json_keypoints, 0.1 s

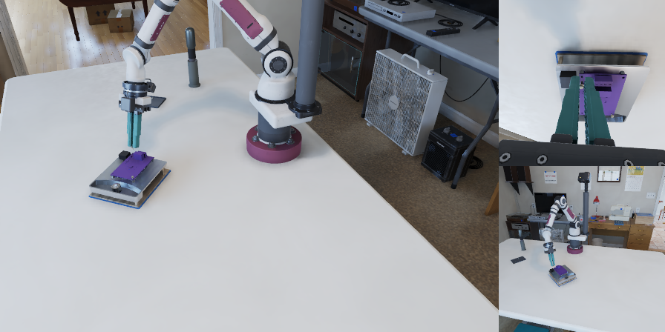R 410 -73 77, 23 22 -95, -69 72 0, 6. Camera 478 984 721, -30 -75 -59, -93 38 0
{"arm": {"points": [382.6, -98.9, 190.7, 418.9, -81.9, 76.9, 400.8, -63.2, 76.9]}}

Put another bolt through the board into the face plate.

{"arm": {"points": [383.6, -97.7, 188.2, 417.8, -78.6, 74.4, 403.9, -64.2, 74.4]}}
